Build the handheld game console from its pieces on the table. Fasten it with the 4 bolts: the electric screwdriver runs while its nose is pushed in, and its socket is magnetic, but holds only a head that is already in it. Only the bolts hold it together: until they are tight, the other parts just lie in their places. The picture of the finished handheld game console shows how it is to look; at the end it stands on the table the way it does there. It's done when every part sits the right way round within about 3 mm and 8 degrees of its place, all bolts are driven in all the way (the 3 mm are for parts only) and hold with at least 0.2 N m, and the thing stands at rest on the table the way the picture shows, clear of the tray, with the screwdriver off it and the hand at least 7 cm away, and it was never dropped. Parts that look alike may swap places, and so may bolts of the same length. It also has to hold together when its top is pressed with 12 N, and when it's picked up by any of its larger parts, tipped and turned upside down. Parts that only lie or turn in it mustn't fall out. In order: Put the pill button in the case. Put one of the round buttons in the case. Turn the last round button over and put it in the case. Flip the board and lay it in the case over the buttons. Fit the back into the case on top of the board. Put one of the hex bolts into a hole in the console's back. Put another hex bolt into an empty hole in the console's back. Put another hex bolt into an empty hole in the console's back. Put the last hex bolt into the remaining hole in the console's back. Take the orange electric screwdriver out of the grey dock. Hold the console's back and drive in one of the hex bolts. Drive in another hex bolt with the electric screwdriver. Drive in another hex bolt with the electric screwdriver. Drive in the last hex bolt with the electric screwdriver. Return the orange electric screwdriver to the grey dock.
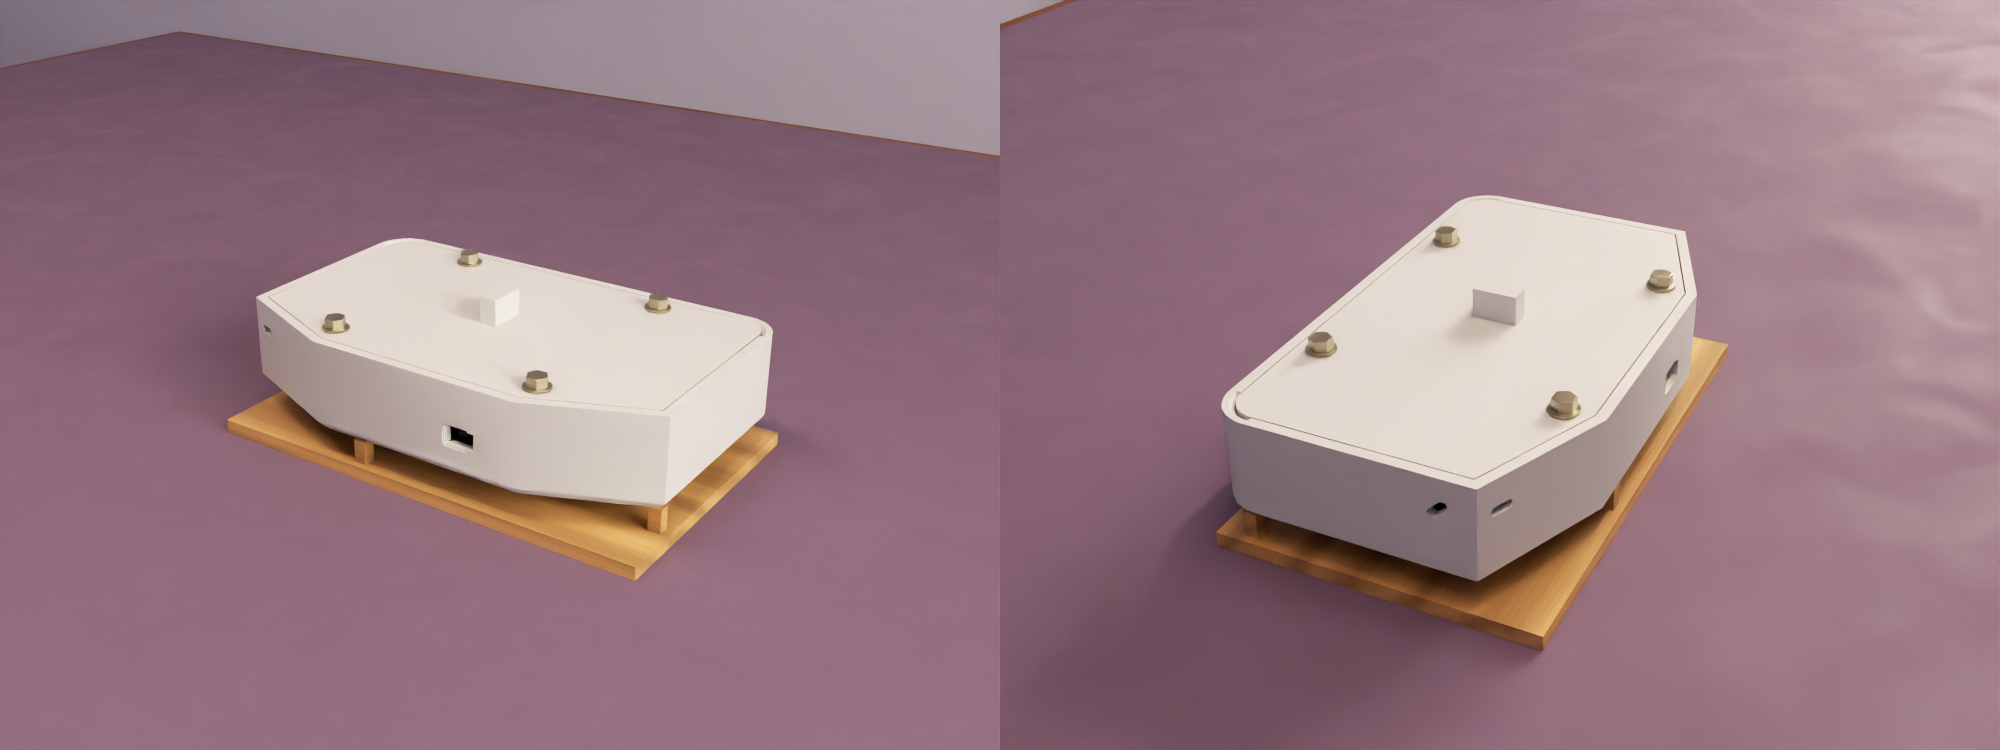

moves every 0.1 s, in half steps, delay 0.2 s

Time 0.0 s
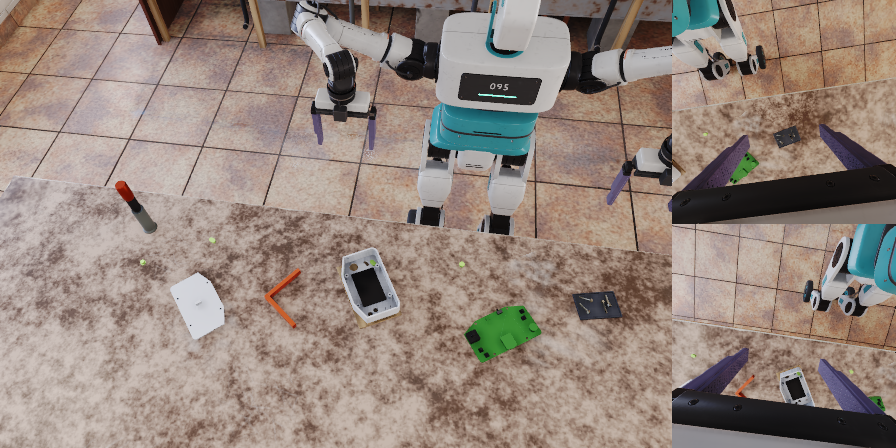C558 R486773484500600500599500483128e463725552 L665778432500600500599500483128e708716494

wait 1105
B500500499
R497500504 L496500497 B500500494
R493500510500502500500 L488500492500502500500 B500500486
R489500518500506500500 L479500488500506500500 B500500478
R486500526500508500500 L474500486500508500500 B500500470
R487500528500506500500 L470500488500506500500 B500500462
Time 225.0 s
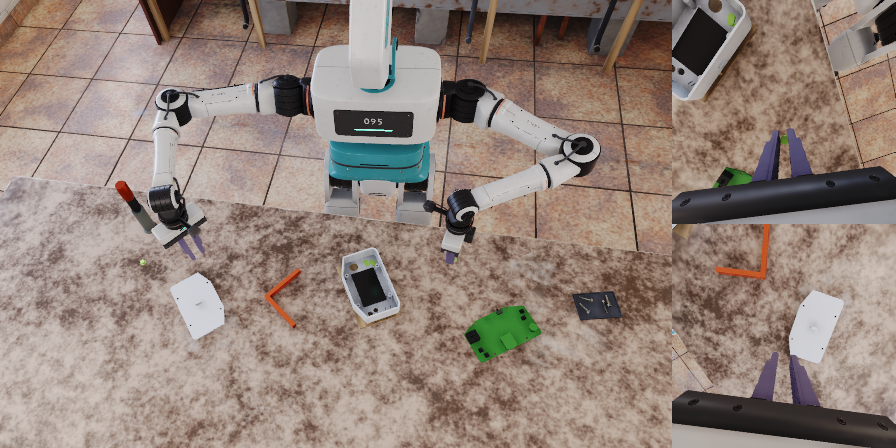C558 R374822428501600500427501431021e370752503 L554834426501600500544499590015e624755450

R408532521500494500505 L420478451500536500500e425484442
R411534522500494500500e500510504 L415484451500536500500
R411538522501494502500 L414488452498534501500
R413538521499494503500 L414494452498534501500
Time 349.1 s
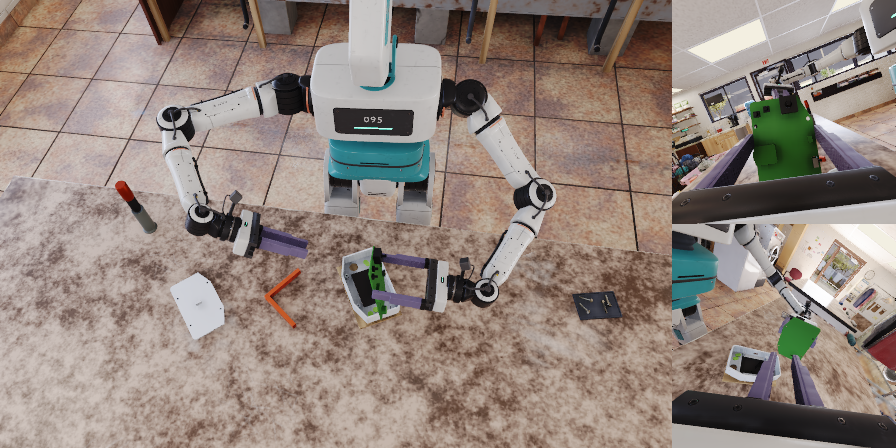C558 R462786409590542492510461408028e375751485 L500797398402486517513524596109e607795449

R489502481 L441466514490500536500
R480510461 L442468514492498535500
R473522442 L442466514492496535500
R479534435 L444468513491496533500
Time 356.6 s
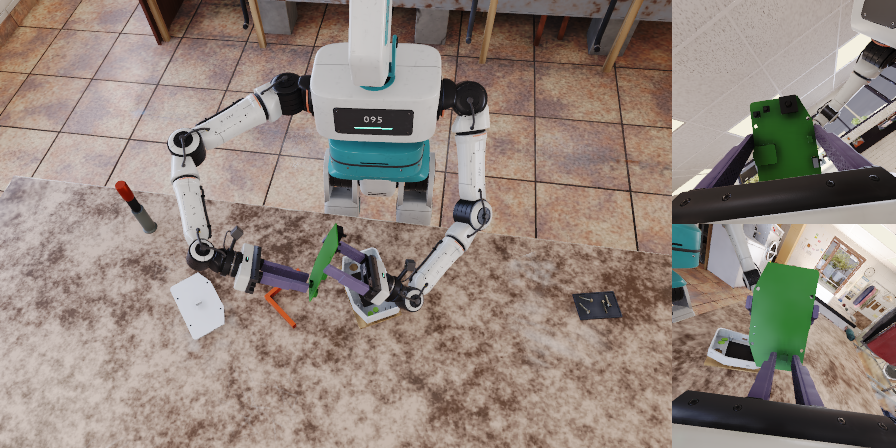C558 R463797392590542492510461408028e384756469 L474781404424438519490540591109e572811450

R507504501
R506502499
R504502498
hold
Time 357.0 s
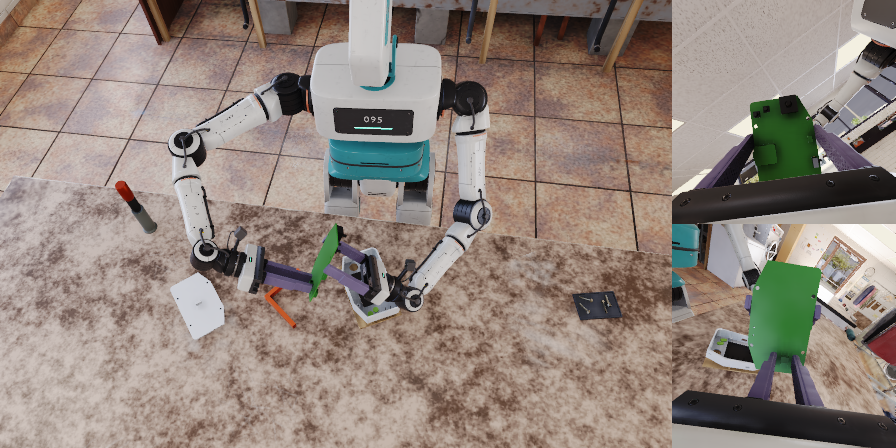C558 R465798392590542492510461408028e384756469 L474781404424438519490540591109e572811450

R500500500
R500498500500502500473
hold
R500500500
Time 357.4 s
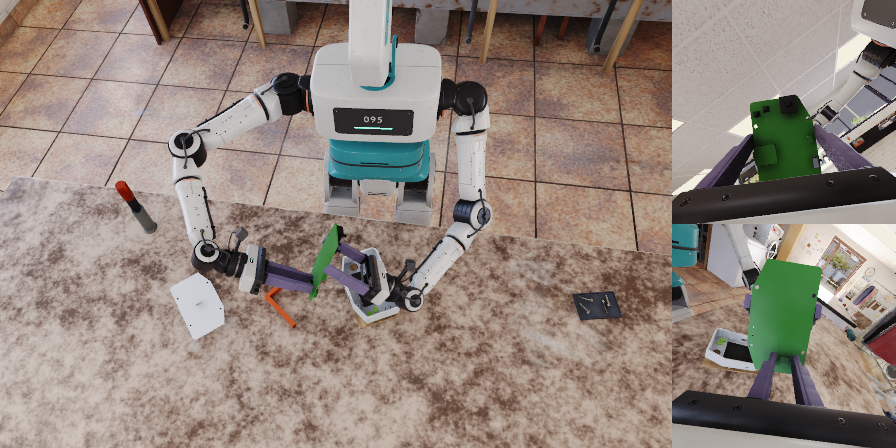C558 R465799392590542492510461408028e384756469 L474781404424438519490540591109e572811450

hold
hold
hold
hold
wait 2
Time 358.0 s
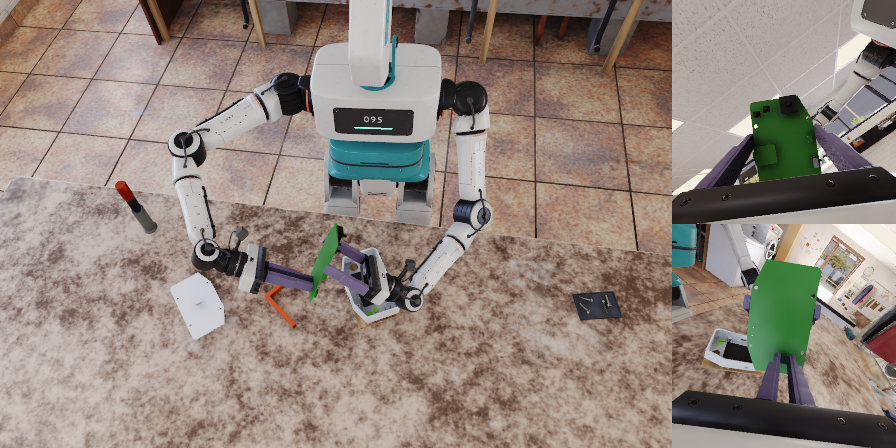C558 R465798392590542491509461408014e384756469 L474781404424438519491539591109e572811450

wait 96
L500500500500500500519
hold
hold
hold
hold
hold
R496498500 L504502498
R492494502 L511506499
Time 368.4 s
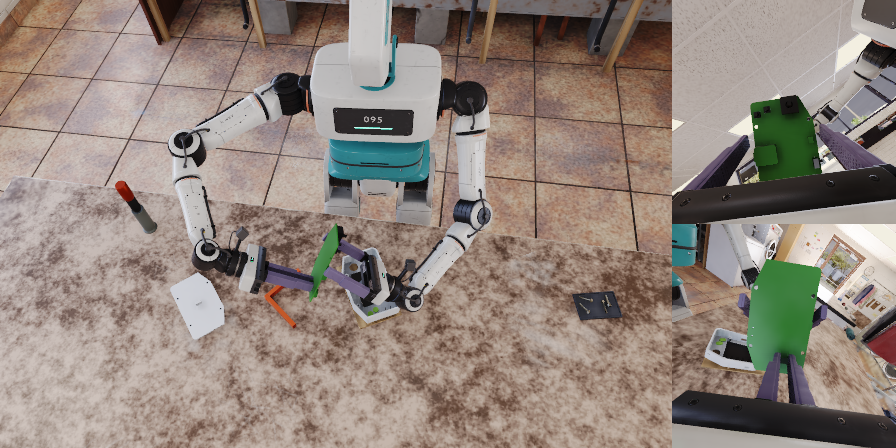C558 R465799392590543491509461408014e384756469 L474781404424438519491539591128e572811450

R490492502498498501500 L525512497
R491492504494494505500e500486500 L542518496
R503498507487490510500 L558522497
R522506510482486517500 L573522501
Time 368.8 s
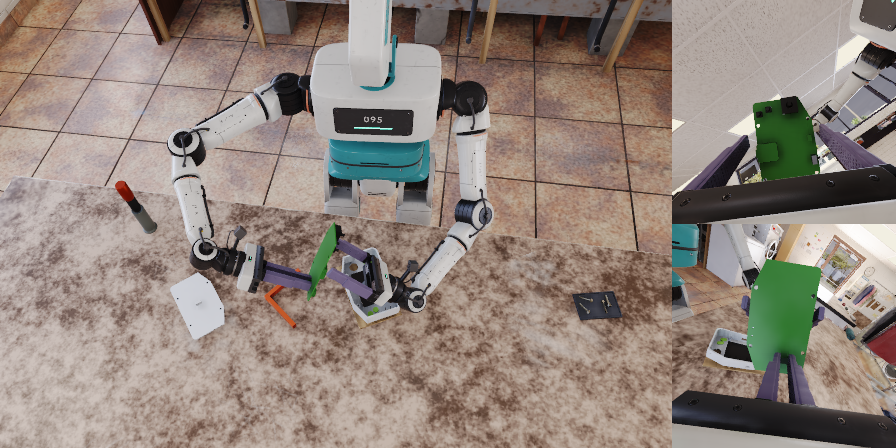C558 R464798392590543492511460409014e384755469 L478783403424438519491540591128e575811451

R536512510479484521500 L586518504e559510517
R541512507476482520500 L597508510
R541514507476480520500e517480479 L602502514
R540516506479480521500 L601496519e571492529
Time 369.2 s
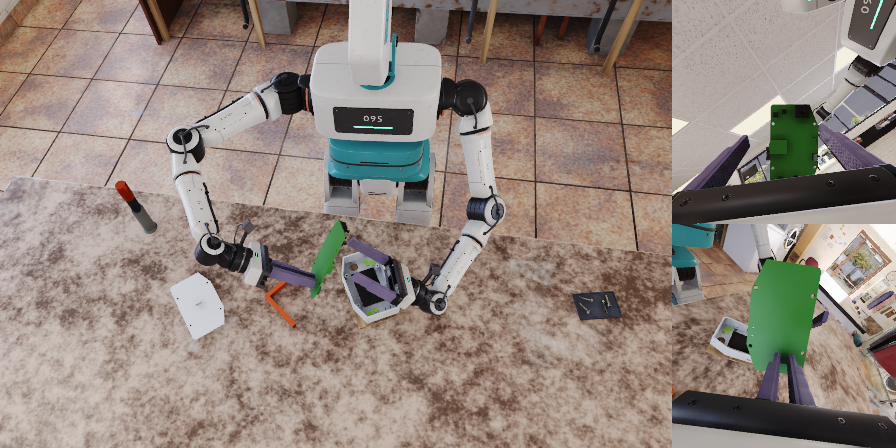C558 R469799394584554494527449418014e385752467 L495787404423439518490539591128e588812455

R542518505479478521500 L602494521
R543518507478478519500 L602492521
R541514507480478518500e529476473 L599490522
R538516506481476520500 L595494524e556480529
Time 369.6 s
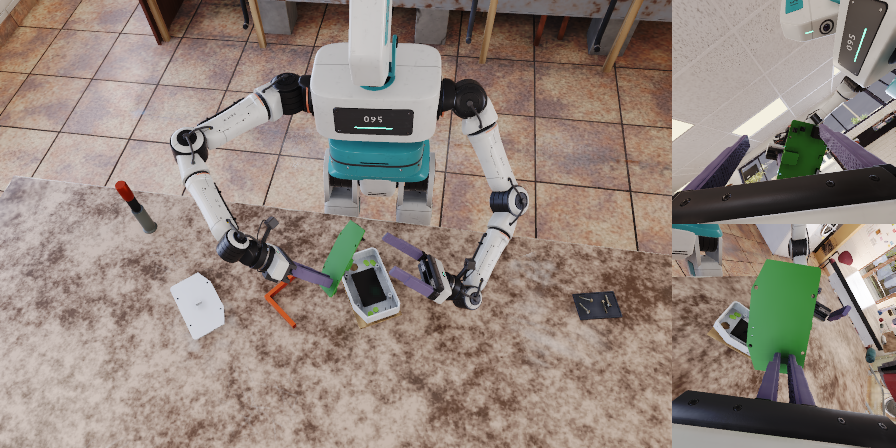C558 R478803395575566497548442434014e390748462 L518786408423439518490539591128e604810463

R539518504482474519500 L579496518
R539520504482474519500 L554498512
R538522506482474519500 L528500507
R538520506484474518500 L510500502
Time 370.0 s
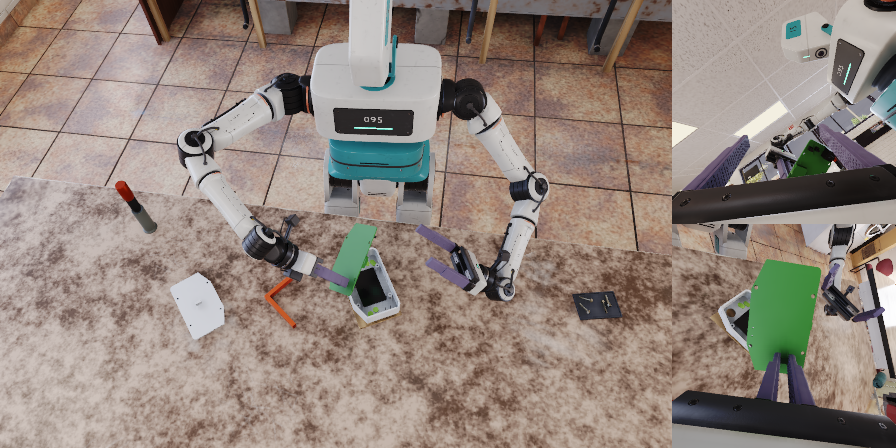C558 R487808397564577500568443454014e399743455 L537785412423439518490539591128e614806469

R538522506486472518500
R536524505487472519500 L500500500
R536524505487472519500
R536524505488470517500
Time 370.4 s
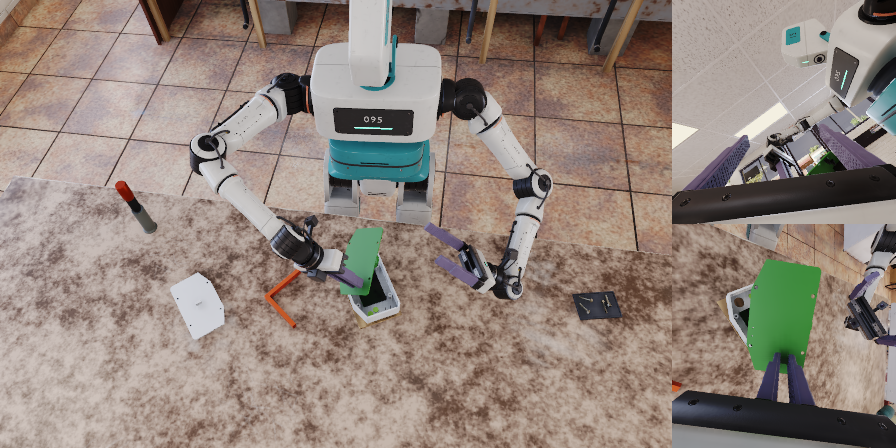C558 R495813398552585502583450477014e409740448 L539785413423438519491539591128e615806469

R534528506491470518500
R531530505491470518500
R529532504491468518500
R522536505492468517500
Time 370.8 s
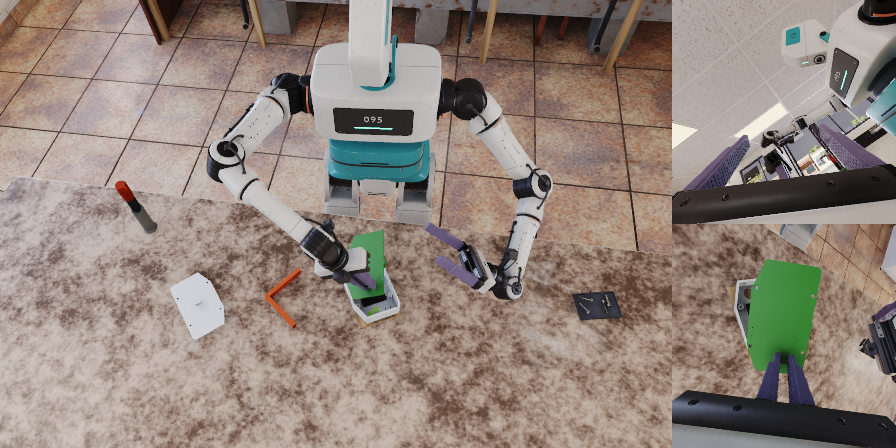C558 R503819399539592505592461502014e422740442 L539785413424438519491539591128e615806469

R518540505494472516500
R512542503495476513500
R507540501498482510500
R503532501498490505500
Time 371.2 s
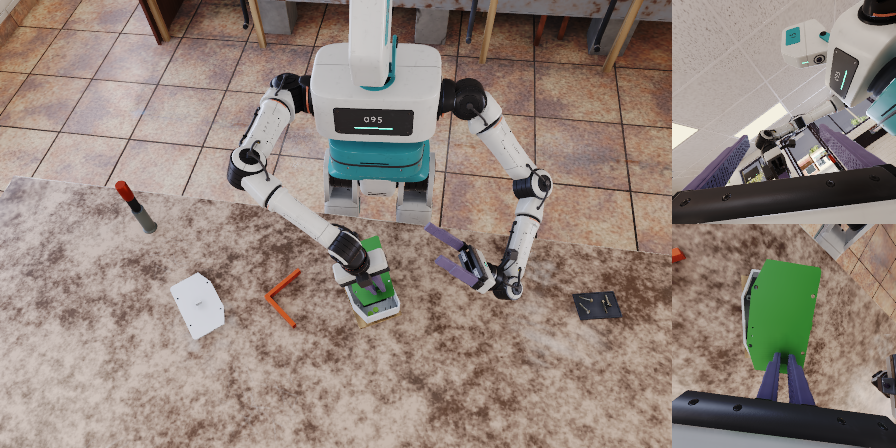C558 R507827400525597507593474526014e433743439 L539785413424438519491540591128e615806469

R501524502
R500512500
R499504498
hold
